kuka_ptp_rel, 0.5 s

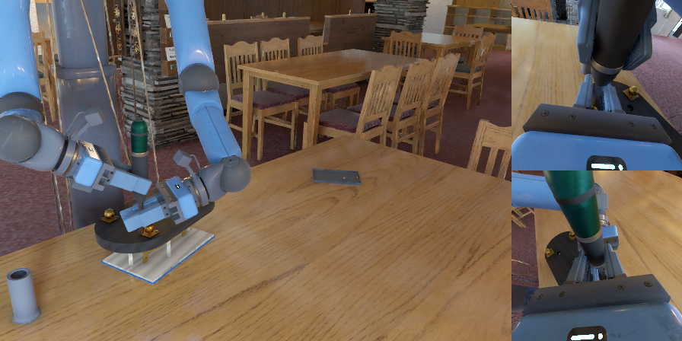R joints 11 12 92 62 -100 103, 528 -105 216, 11 86 -49, 99 -14 -3, 30. L joints -16 28 45 75 -81 77, 522 -129 139, -17 -94 -28, -98 17 2, 19. Torso joints 724. Base. Camera 1291 -403 573, -74 55 -38, 58 81 3

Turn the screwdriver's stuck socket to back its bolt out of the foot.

R: PTP_REL {A1 -0.18, A2 0.00, A3 0.14, A4 -0.32, A5 0.25, A6 -0.14}
R: GRIP(0.0)
L: PTP_REL {A1 0.04, A2 0.98, A3 -1.88, A4 0.02, A5 -0.58, A6 -0.72}
L: GRIP(0.0)
